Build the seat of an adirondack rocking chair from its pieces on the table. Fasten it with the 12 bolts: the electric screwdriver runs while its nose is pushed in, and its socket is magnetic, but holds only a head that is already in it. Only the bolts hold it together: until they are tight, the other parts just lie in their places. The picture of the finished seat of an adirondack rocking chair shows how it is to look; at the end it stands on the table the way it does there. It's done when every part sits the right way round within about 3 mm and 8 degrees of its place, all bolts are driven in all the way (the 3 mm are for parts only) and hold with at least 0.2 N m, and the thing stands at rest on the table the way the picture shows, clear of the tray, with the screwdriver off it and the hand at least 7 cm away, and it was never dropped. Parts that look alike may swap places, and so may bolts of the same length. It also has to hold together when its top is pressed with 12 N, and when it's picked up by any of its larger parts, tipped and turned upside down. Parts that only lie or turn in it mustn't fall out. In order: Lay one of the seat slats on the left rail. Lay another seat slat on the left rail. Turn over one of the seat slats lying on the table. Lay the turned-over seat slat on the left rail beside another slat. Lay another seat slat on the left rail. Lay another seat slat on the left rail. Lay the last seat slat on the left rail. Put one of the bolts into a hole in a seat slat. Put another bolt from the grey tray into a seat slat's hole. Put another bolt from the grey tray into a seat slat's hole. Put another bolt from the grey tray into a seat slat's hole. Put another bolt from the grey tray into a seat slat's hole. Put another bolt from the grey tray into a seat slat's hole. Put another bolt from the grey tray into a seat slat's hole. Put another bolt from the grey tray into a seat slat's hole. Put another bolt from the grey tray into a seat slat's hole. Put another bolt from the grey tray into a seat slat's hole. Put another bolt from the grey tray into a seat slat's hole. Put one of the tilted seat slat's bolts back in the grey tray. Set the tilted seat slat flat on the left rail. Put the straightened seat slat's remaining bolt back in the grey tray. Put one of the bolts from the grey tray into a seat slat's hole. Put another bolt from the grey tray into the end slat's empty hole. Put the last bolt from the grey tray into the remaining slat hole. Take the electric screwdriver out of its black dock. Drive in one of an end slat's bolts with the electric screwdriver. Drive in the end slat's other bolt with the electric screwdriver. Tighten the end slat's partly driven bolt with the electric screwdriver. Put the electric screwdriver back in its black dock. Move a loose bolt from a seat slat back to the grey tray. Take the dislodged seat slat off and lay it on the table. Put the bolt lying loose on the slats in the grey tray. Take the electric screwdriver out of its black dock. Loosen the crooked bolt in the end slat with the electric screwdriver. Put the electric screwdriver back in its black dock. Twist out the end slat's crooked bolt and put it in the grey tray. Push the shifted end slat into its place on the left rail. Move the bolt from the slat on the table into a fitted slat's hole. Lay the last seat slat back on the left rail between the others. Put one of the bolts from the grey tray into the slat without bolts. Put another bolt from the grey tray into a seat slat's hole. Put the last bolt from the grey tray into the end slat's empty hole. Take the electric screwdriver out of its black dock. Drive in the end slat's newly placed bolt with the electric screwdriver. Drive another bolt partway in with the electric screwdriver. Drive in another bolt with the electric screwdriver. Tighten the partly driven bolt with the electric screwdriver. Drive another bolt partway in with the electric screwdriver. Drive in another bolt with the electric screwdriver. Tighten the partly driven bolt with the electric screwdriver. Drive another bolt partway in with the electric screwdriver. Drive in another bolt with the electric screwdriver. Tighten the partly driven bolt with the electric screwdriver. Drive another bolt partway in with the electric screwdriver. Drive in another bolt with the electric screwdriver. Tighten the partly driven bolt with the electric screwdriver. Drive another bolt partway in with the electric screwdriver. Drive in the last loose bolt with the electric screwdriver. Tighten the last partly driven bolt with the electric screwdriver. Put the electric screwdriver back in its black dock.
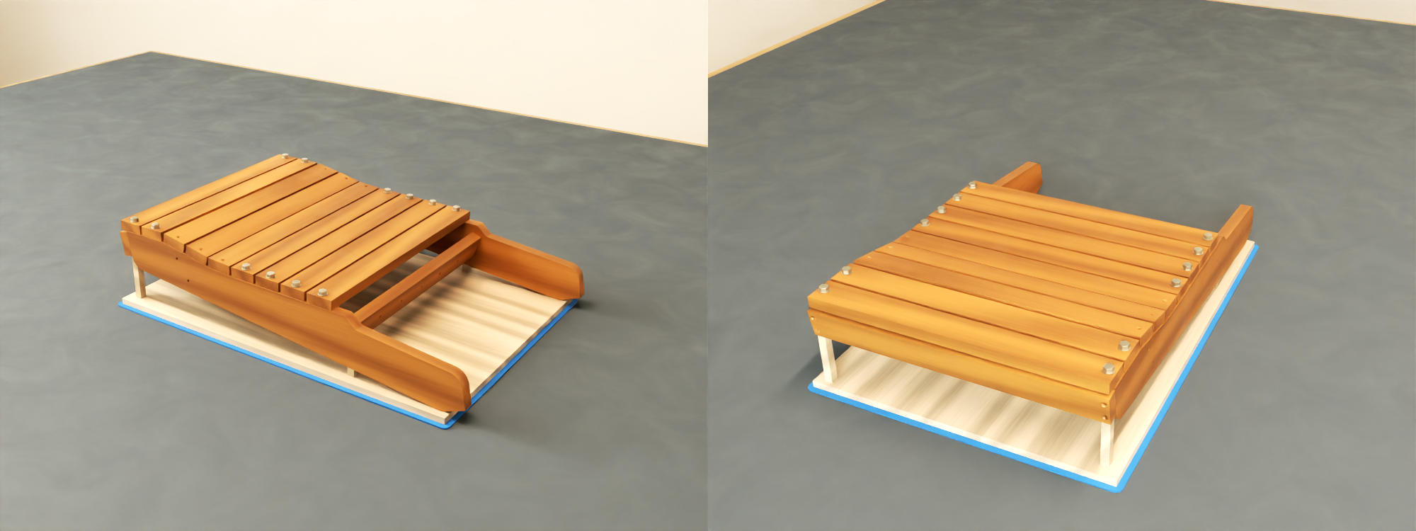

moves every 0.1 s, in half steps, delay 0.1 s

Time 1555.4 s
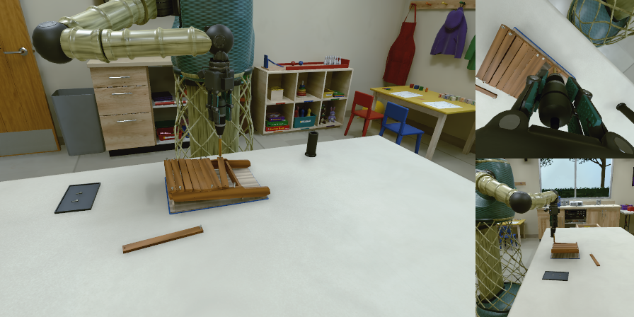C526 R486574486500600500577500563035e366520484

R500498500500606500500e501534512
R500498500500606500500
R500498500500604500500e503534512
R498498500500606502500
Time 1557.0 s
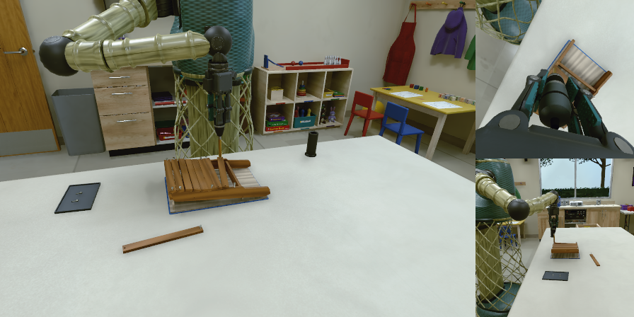C526 R485575486500600501559500419035e365530488

R504500502
R502500504
R500500504
R498500504
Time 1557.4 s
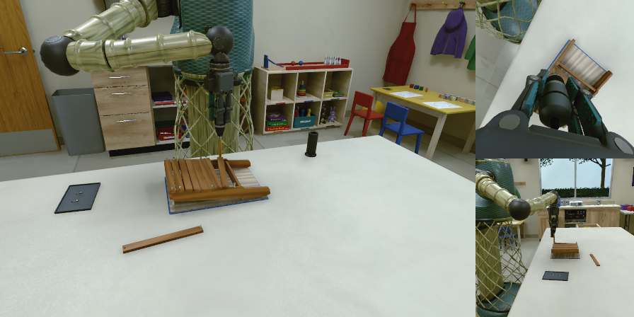C526 R486575486499600500559501419035e367529487

R498500502
R498500500
R498502498
R500502498
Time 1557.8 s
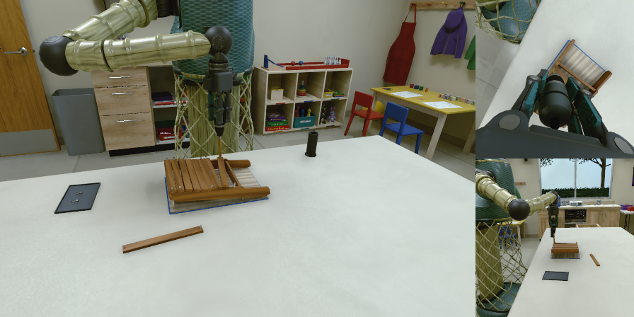C526 R485575486500600500559500419035e365529488

R502502498
R502502500
R502502502
hold
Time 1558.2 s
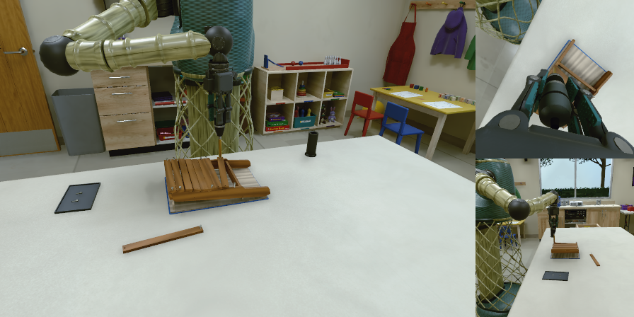C526 R486575486500600500559500419035e366529488

R500502500500494500500
R500502500500474500500
R502502500500448500500
R502500500500422500500e500480494
